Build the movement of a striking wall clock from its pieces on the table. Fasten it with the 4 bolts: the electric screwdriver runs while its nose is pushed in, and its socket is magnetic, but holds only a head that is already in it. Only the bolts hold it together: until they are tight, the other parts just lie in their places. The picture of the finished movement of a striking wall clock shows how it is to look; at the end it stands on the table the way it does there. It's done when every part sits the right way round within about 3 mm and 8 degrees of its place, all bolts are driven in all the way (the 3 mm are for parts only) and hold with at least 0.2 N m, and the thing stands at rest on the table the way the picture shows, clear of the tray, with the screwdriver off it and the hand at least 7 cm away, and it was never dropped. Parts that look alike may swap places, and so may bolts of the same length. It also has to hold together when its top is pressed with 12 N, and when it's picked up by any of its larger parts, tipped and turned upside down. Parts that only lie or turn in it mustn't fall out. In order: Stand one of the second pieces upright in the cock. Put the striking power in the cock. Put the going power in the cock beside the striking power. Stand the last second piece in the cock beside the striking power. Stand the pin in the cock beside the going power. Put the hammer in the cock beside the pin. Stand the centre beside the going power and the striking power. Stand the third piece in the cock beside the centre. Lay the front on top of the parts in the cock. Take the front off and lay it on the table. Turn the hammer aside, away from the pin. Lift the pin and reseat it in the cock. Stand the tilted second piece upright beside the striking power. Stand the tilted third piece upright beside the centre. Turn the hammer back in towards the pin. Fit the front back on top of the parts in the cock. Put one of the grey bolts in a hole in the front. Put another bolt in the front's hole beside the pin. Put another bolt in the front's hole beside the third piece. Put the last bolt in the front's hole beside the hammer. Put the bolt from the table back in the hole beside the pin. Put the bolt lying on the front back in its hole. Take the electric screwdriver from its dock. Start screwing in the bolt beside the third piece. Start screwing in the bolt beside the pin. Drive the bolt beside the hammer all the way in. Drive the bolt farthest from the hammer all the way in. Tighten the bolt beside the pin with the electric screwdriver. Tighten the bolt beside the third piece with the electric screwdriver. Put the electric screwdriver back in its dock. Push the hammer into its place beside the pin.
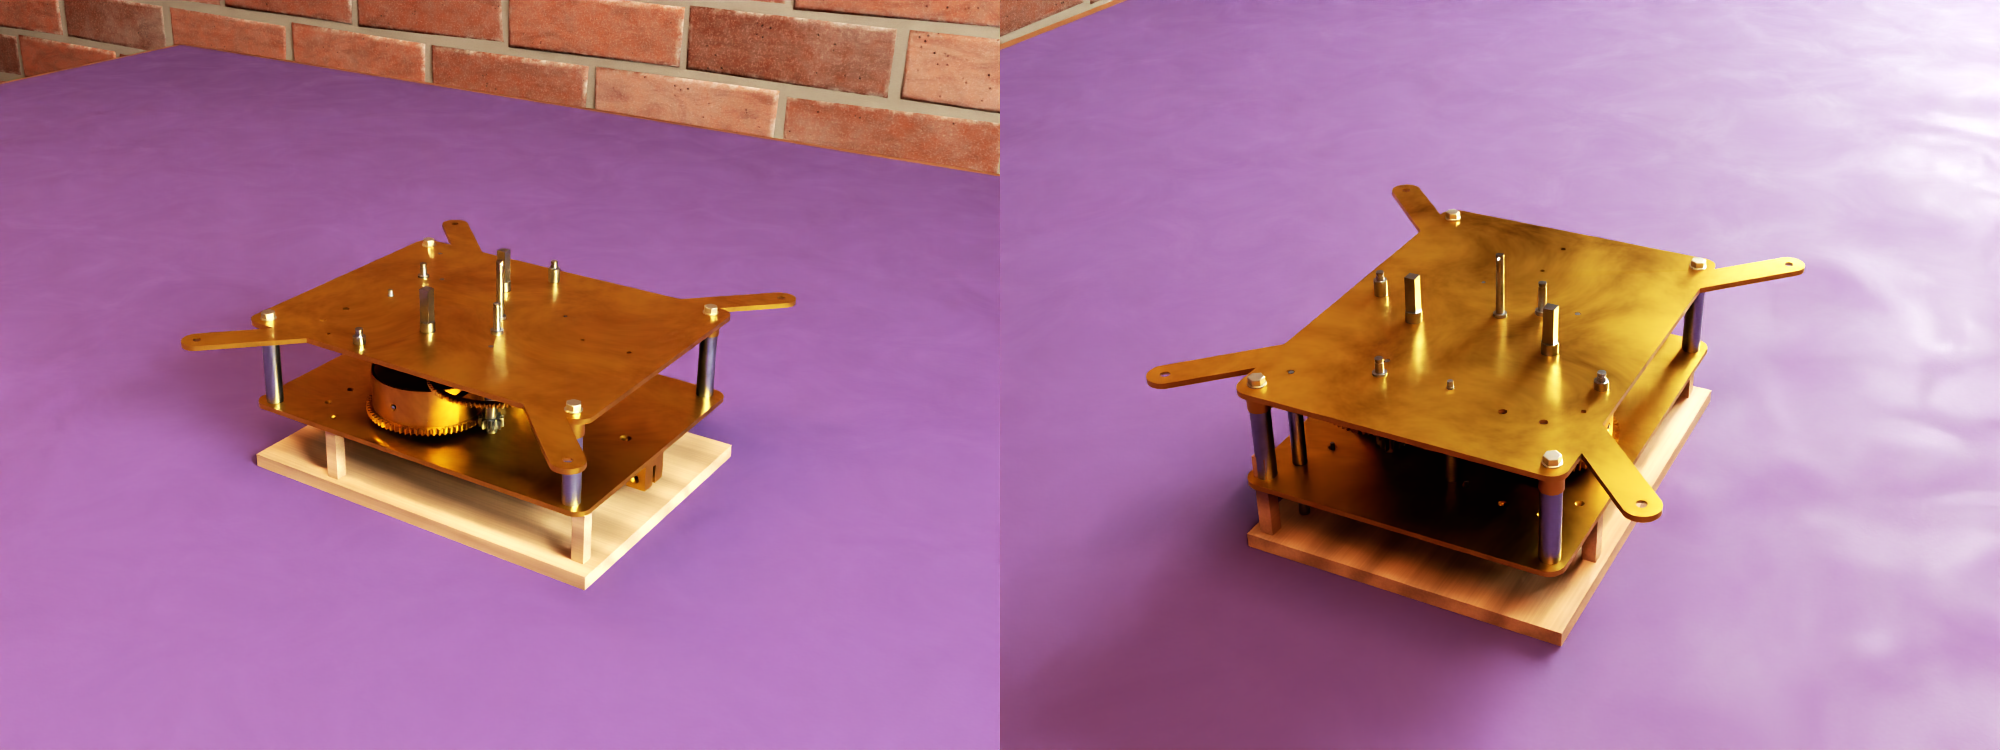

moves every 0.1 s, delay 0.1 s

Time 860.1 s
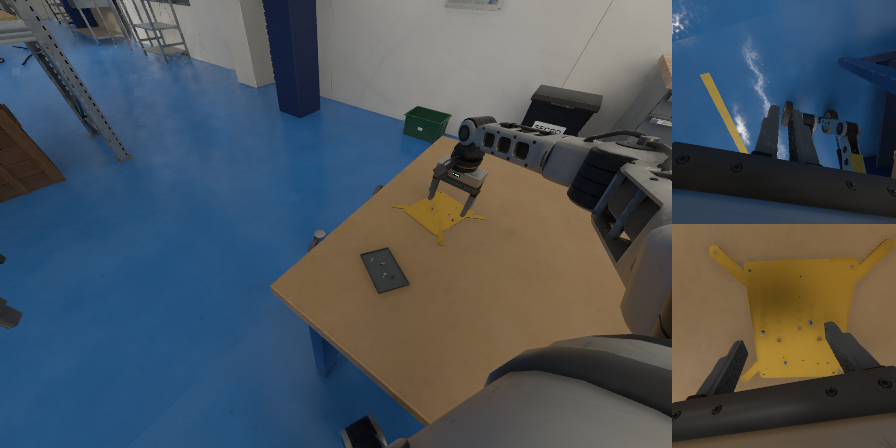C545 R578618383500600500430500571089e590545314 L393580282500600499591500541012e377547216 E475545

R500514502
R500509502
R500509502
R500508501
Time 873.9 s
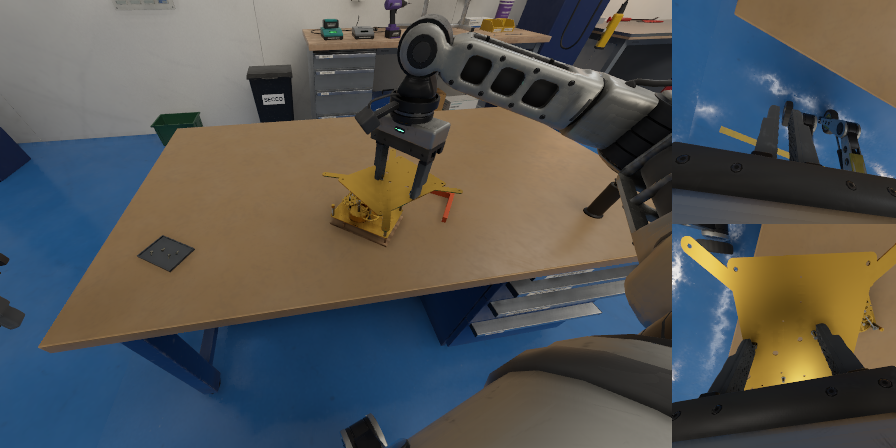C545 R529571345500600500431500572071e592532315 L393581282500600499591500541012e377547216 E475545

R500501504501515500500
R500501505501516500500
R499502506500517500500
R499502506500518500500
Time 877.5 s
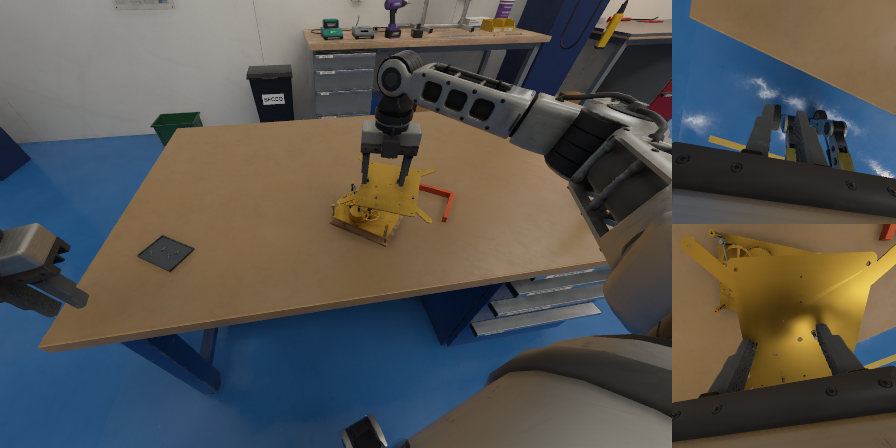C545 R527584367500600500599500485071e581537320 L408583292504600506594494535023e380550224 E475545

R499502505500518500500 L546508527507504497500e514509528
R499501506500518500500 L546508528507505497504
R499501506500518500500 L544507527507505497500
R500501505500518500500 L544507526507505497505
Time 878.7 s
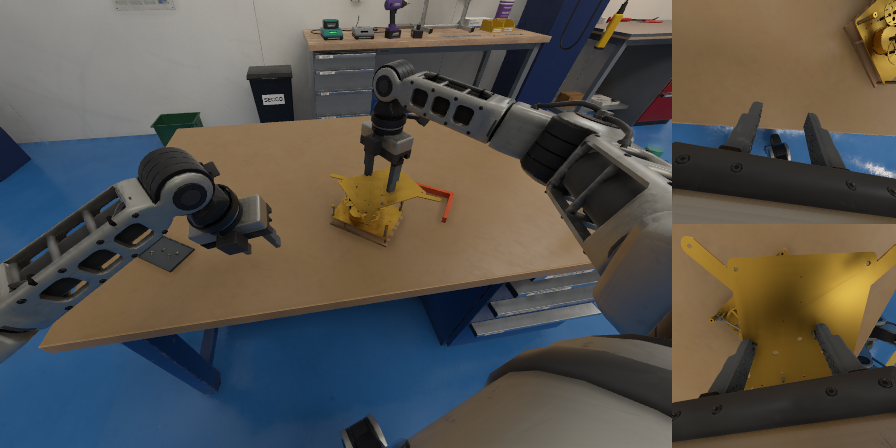C545 R526589374500600500553500415071e576540322 L468592327519592535597476510048e408563259 E475545

R499501506500518500500 L545506528508504498500
R499502506499518500500e495498502 L546508527508505498504
R499502506499518500500 L545507527508504498500
R499501506500518500500 L543505526508504499500
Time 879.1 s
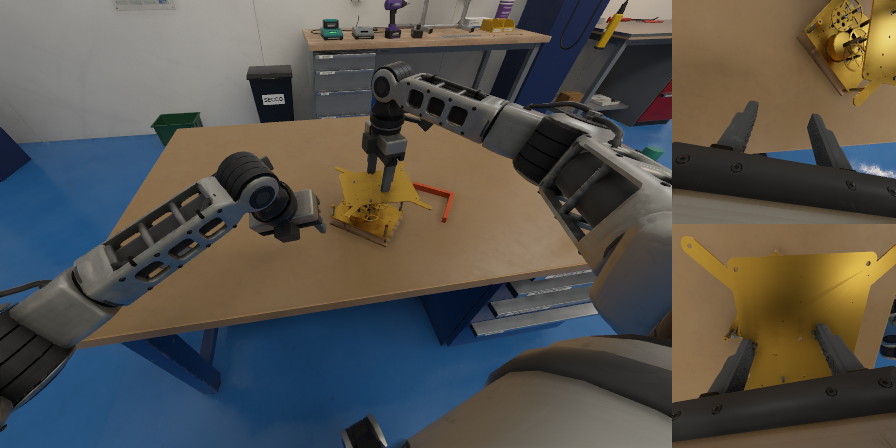C545 R526590377499600500528500404071e574540323 L488595339525587543596472500057e423563268 E475545

R499501505500518500500 L537504522507503499500
R500502504500518500500 L528504516506502499500e523496506
R500502505500518500500 L514503509
R499502505500518500500 L503501503501501500506
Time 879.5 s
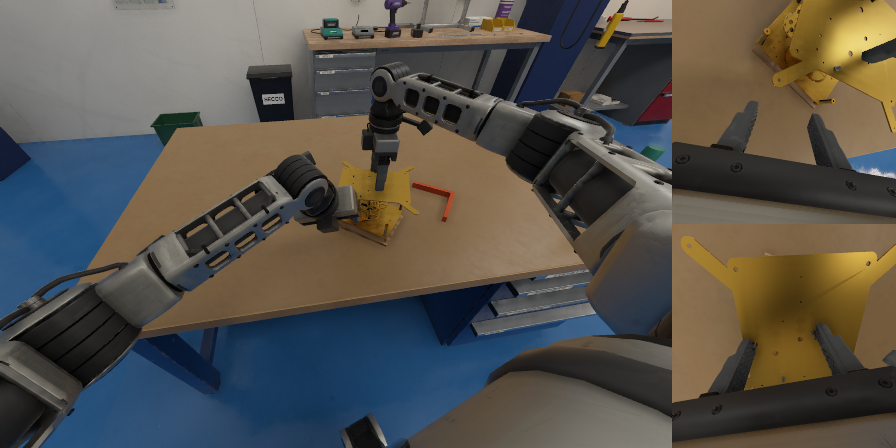C545 R526591379500600500500500400071e571540324 L505597349528582550596471493057e437562272 E475545

R498503505500518500500
R498505505500517501500 L499500500501500500496
R499514503500512501500
R500520500500506500500
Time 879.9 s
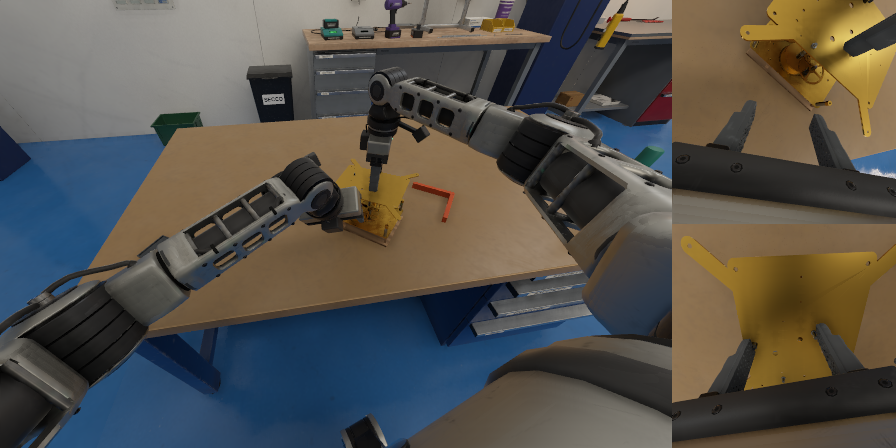C545 R525594382499600500473500404071e569542324 L506598350529581551595471492060e438562272 E475545

R500513499
R500502500
hold
hold
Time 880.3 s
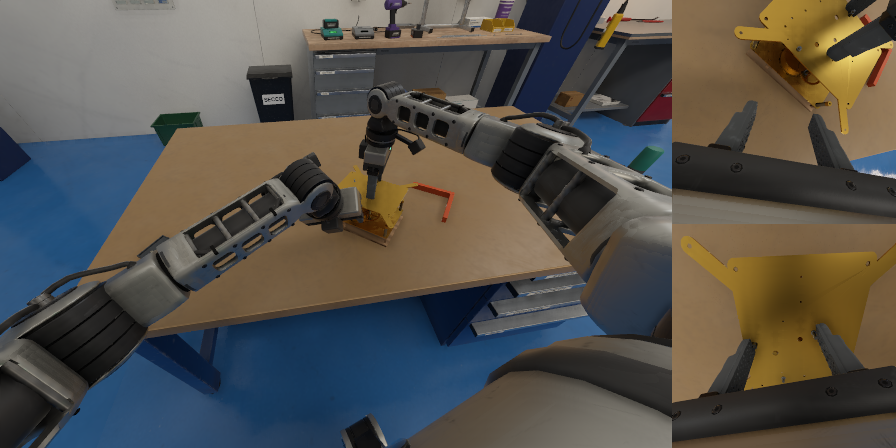C545 R525600382499600500468500405071e568544324 L506598350529581551595472492060e438562272 E475545

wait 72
R500500500
R501501500
R501502501500500501500
R501502501
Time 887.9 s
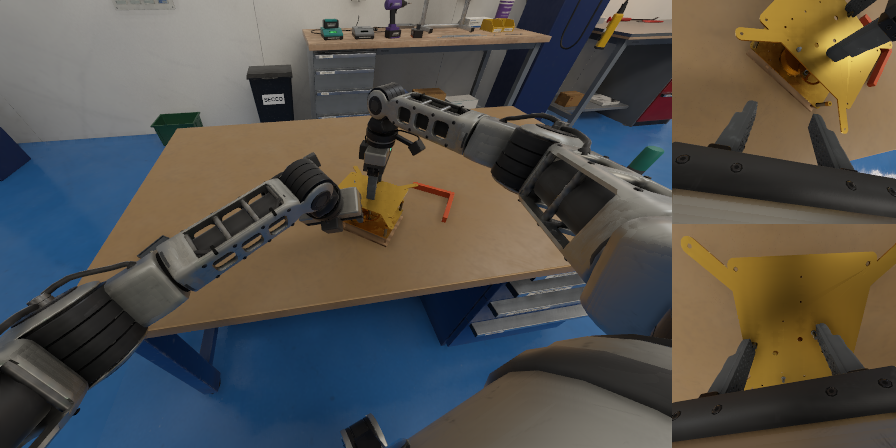C545 R525601382499600500468500405071e568544324 L506598350529581551596472492060e438562272 E475545

R501501500
hold
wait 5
R500499500
R500500500
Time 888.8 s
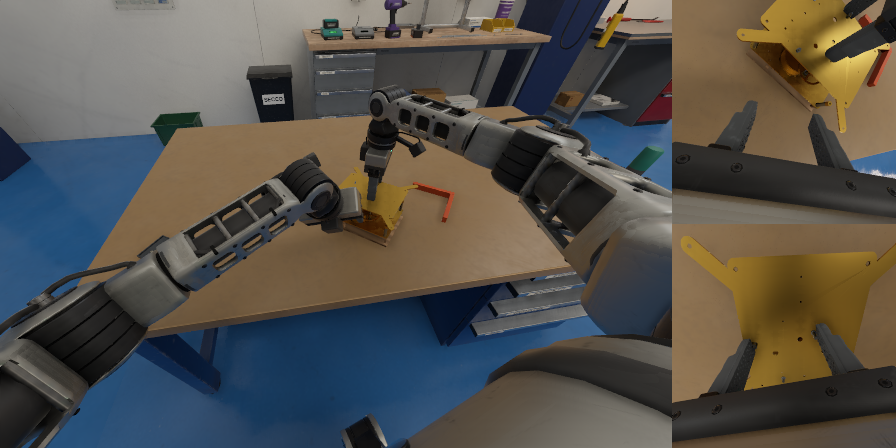C545 R526601382499600500468500405071e568545324 L506598350529581551596472492060e437562272 E475545

R500501500
R500502500
R499502500
R499502500
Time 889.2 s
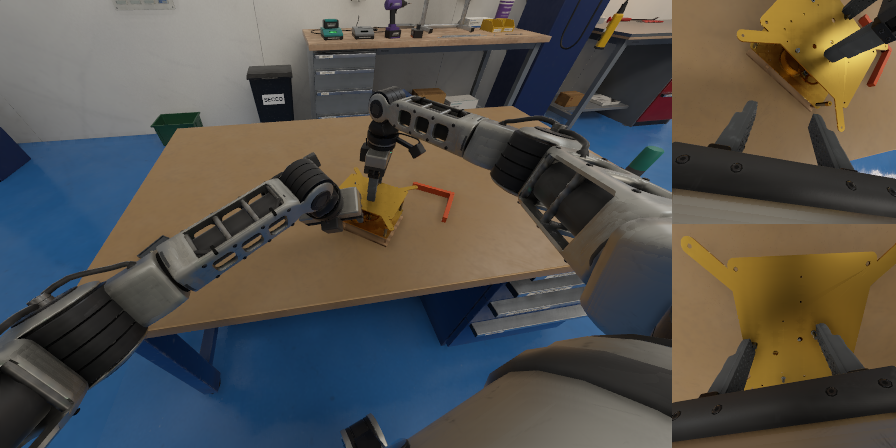C545 R526602383499600500468500405071e568545324 L506598350529581551596472492060e438562272 E475545

R500502500 L500500500
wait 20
R500500500
R500498500
R500496499
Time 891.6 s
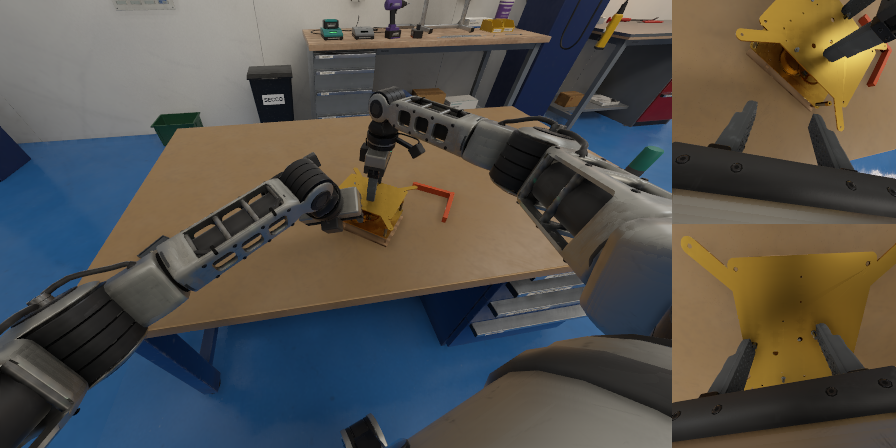C545 R525602383498600500468499405071e568545324 L506598350529581551596472492060e438562273 E475545

hold
R500496500
hold
R500498501
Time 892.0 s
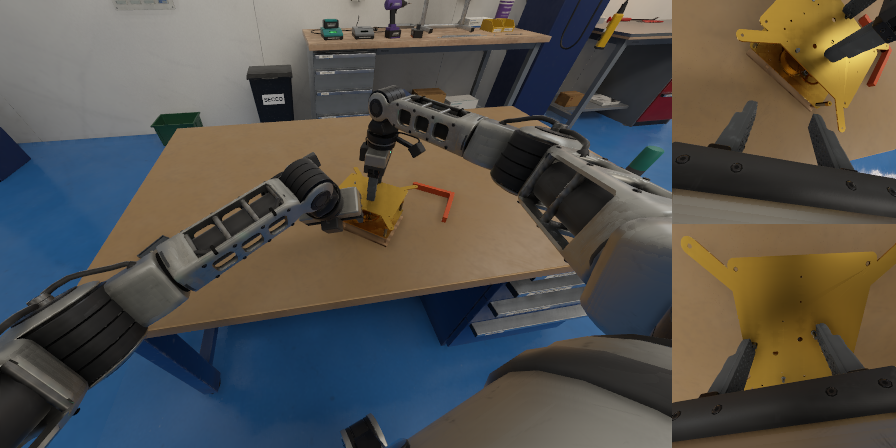C545 R526602383499600500468500405071e568545324 L506598350529581551596472492060e437562272 E475545

hold
R500500500
hold
R500501500
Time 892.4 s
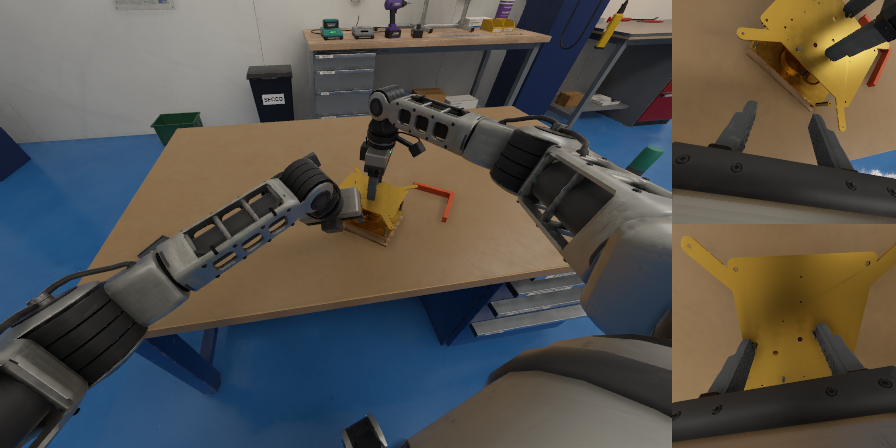C545 R526602383499600500468500405071e568545324 L506598350529581551596472492060e437562272 E475545

R500501500
R500501499
R499501499
hold
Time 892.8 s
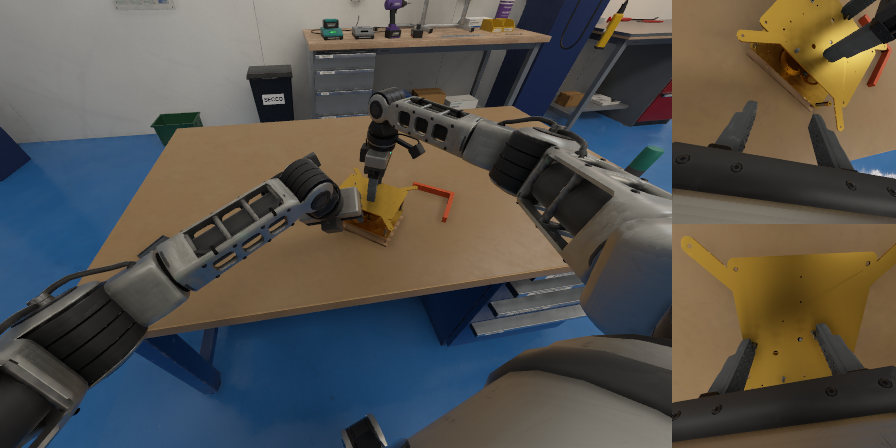C545 R526603383499600500468500405071e568545324 L506598350529581551596472492060e437562272 E475545

R500499500
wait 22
R500499501
hold
R500500500
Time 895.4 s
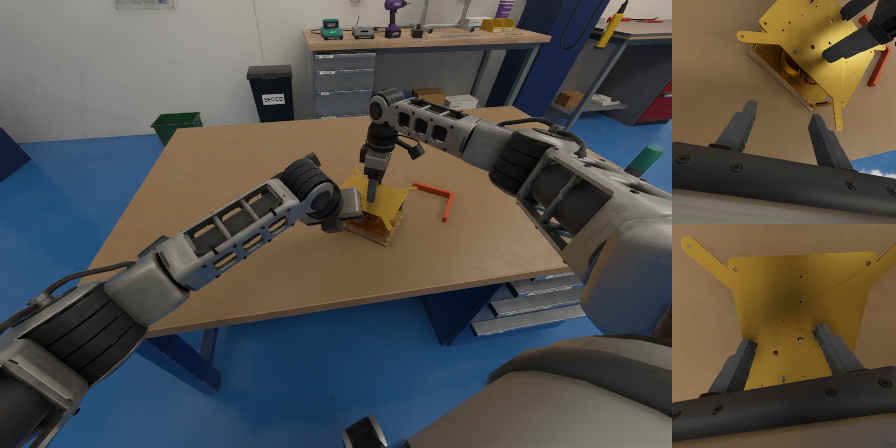C545 R526603383499600500468500405071e568546324 L506598350529581551596472492060e437562272 E475545

hold
R500500500
R499500500
R499501499
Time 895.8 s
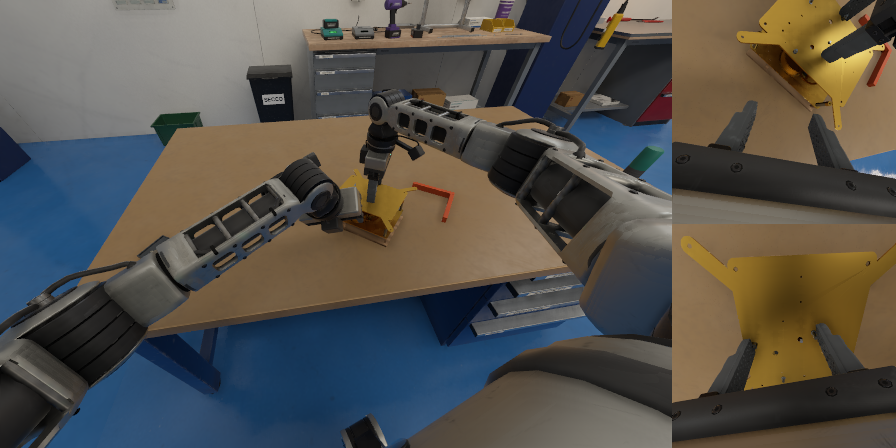C545 R526604383499600500468500405071e568546324 L506598350529581551596472492060e437562272 E475545

hold
R501500500500501500500
hold
hold
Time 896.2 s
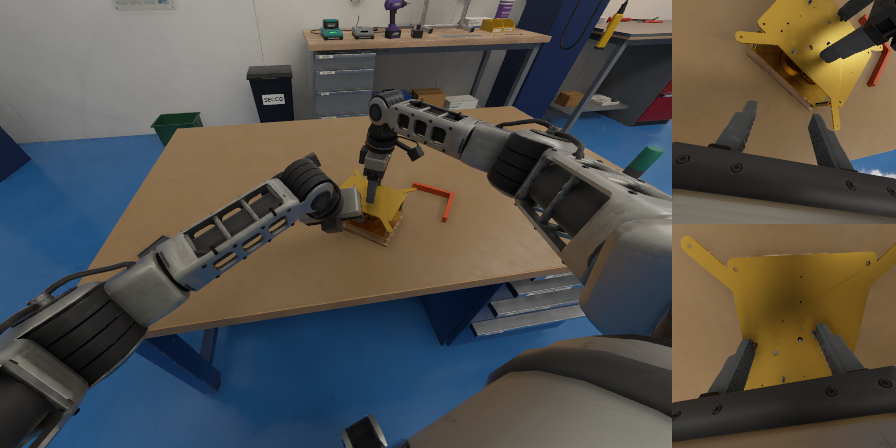C545 R525604383498600500467499406071e567546324 L506598350529581551596472492060e437562272 E475545

hold
hold
hold
hold
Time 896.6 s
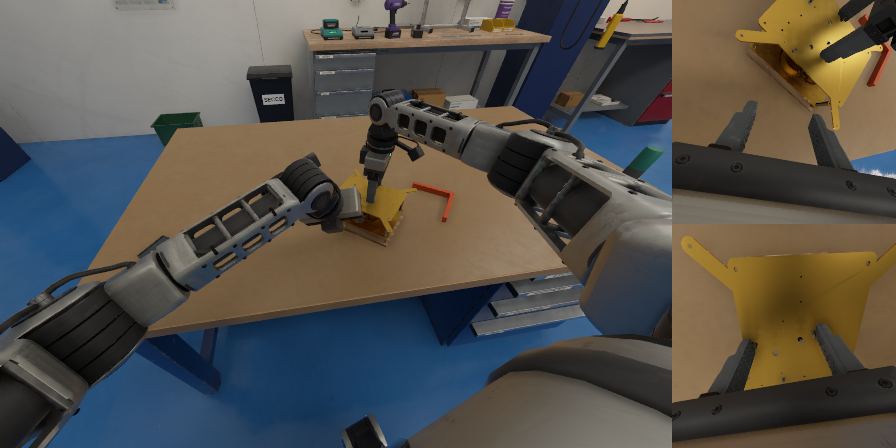C545 R526604383498600500467499406071e567546324 L506598350529581551596472492060e438562272 E475545

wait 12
R500498500
hold
R499497500
hold
R499497500
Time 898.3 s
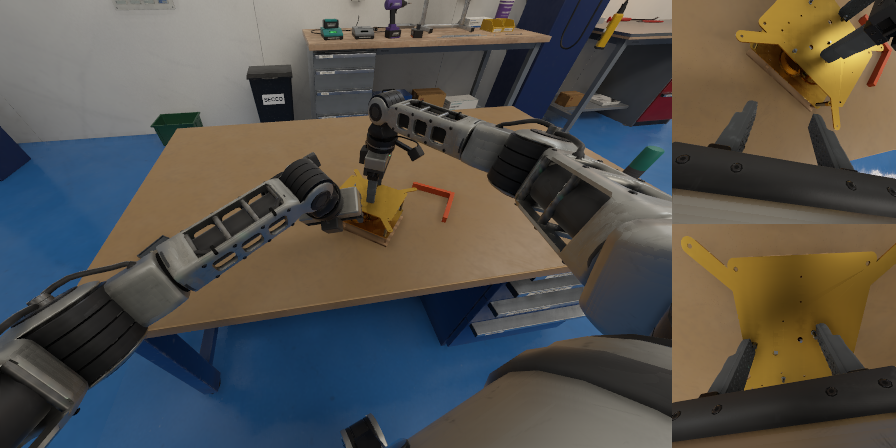C545 R526604383499600500467500406071e567546324 L506598350529581551596472492060e437562272 E475545

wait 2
R500498499
R500499499
hold
R500500500
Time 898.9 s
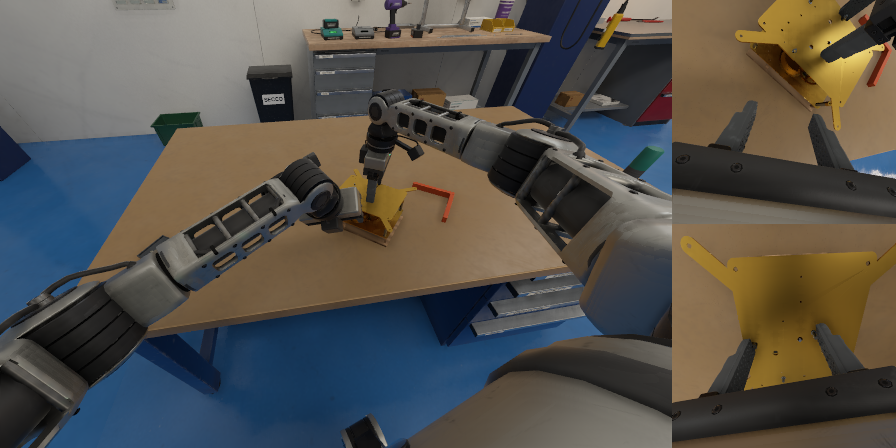C545 R525604383499600500467500406071e568546324 L506598350529581551596472492060e437562272 E475545

hold
R500500499
R500500500
hold
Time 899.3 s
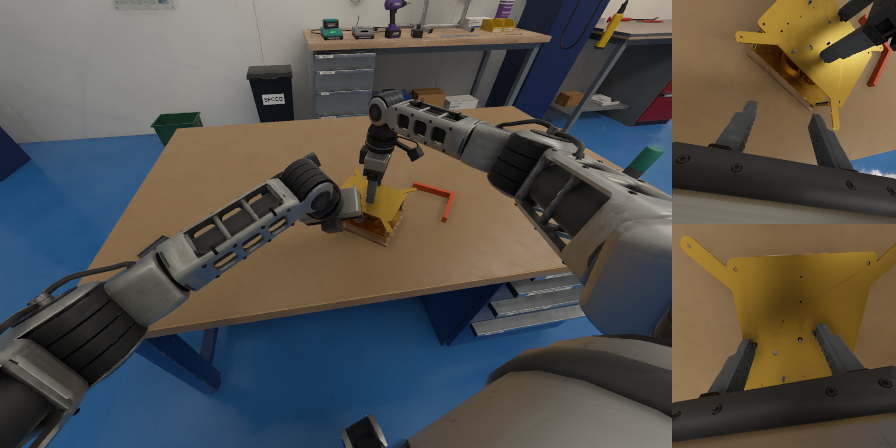C545 R525604383499600500467500406071e568546324 L506598350529581551596472492060e438562272 E475545

hold
hold
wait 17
R499499499
R499501499499500499500
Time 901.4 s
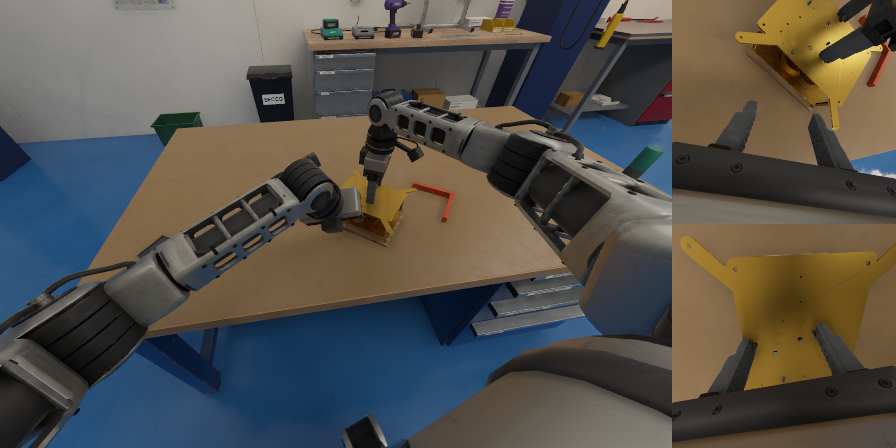C545 R526605383499600500467500406071e567546324 L506598350529581551596472492060e437562272 E475545

R499504500
R499505500499500499500
R499504499499500499500
hold
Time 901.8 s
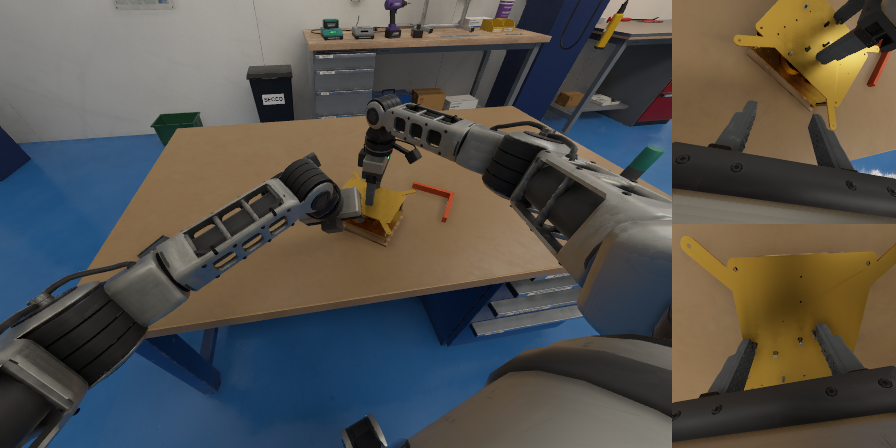C545 R525607383500600499467499406071e566547324 L506598350529581551596472492060e438562272 E475545

R499499500
R500499500500500500500
hold
hold
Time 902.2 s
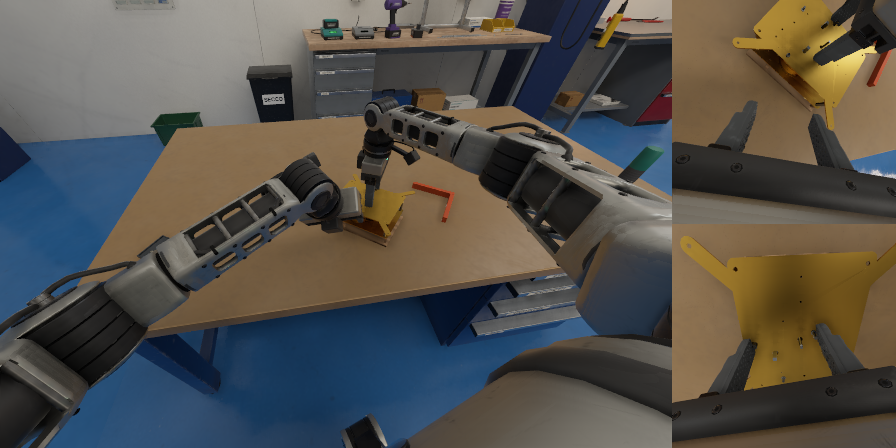C545 R525607383501600499467499406071e565547324 L506598350529581551596472492060e437562272 E475545

hold
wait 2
R499499500
R500500500
hold
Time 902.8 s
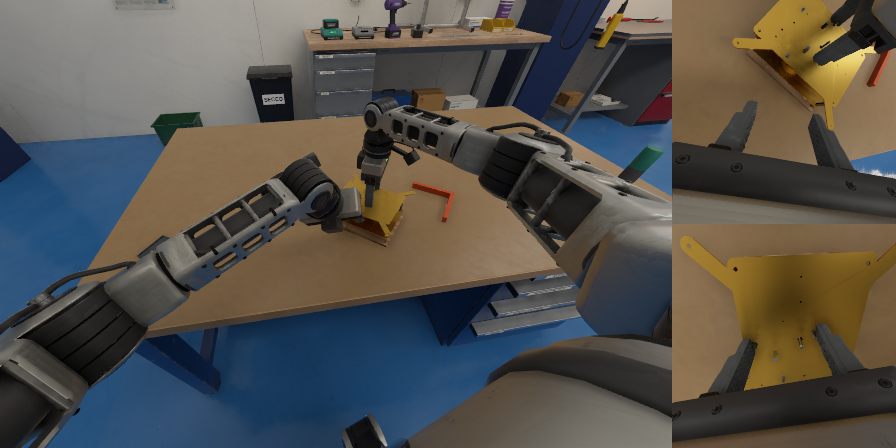C545 R525608383501600499467499406071e565547324 L506598350529581551596472492060e437562272 E475545

hold
hold
hold
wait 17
R500499499
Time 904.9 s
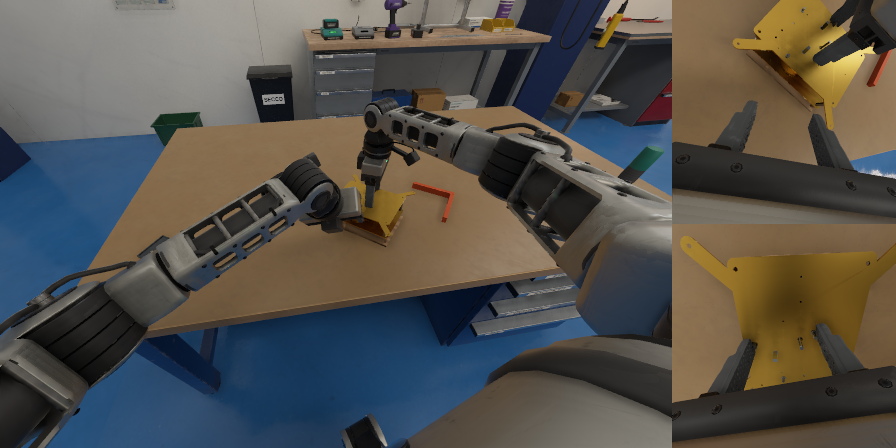C545 R525608383501600499467499406071e565547324 L506598350529581551596472492060e437562272 E475545

R500499498500500501500
hold
R500498499499500500500
hold
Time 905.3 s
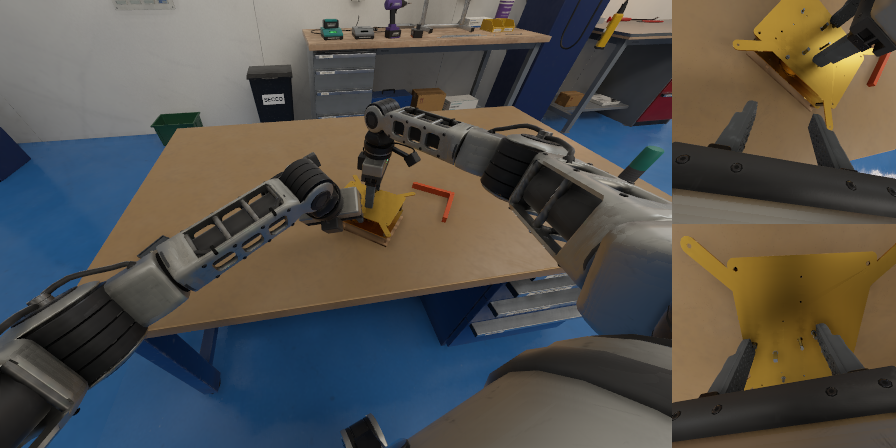C545 R525608382500600499467499406071e566548324 L506598350529581551596472492060e437562272 E475545

R500499500498500500500
R500499501498500499500
hold
R500499500
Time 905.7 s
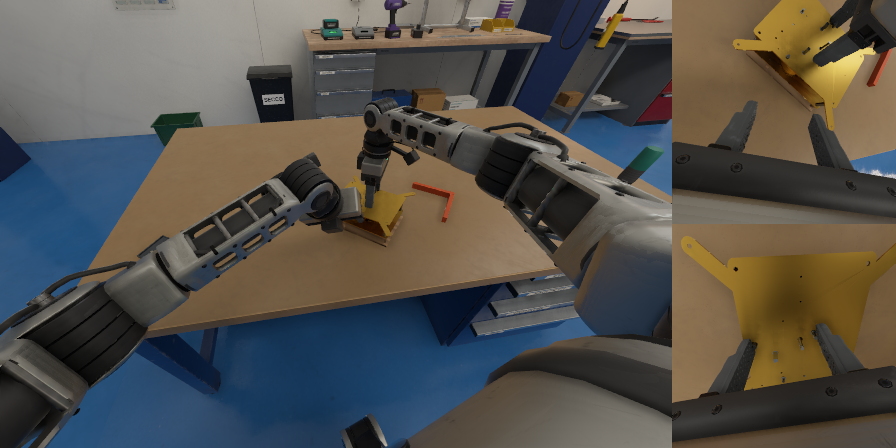C545 R525608383502600496467497406071e564547324 L506598350529581551596472492060e437562272 E475545

R501499500499500500500
hold
hold
hold
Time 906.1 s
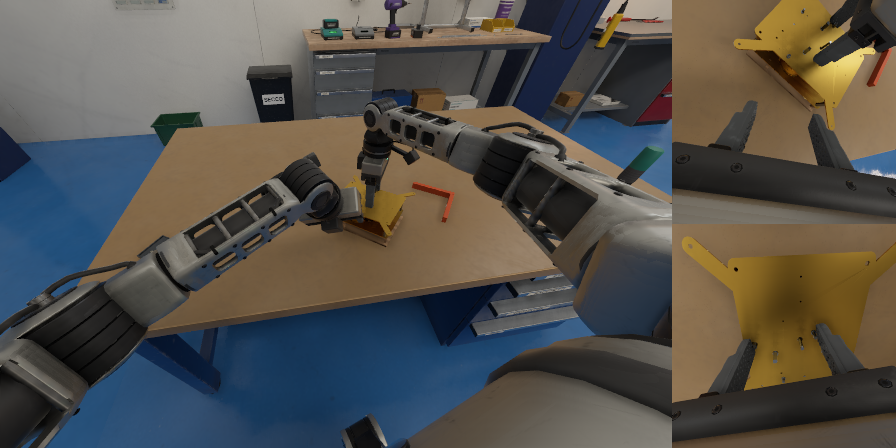C545 R525608383502600496467497406071e563547324 L506598350529581551596472492060e437562272 E475545

hold
hold
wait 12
R500498499
R500498499499500499500
